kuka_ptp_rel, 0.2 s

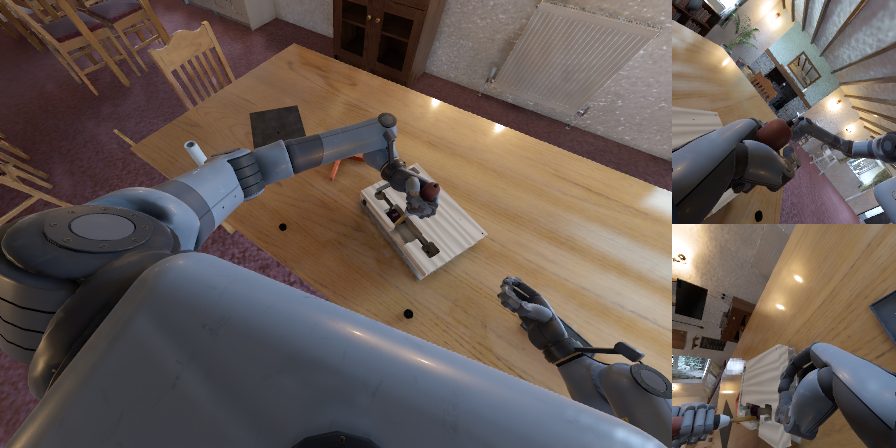R joints -49 52 10 124 131 -29 27, 360 -287 121, 35 94 1, 77 -29 -56, 0, tips 18 39 107, 24 50 109, 6 43 72, -13 41 64. L joints 48 29 -52 77 139 -83 4, 402 -67 212, -97 -24 -3, -24 96 12, 0, tips 38 -59 105, 24 -37 70, 6 -36 69, -12 -33 63. Torso joints 673. Base. Head 21 62. Camera 110 22 649, 44 17 -88, 36 -93 0

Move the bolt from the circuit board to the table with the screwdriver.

R: PTP_REL {A1 0.10, A2 -0.08, A3 0.04, A4 -0.21, A5 0.07, A6 -0.21, A7 -0.04}
L: PTP_REL {A1 -1.72, A2 -0.58, A3 2.19, A4 -2.37, A5 2.29, A6 -3.26, A7 -3.21}
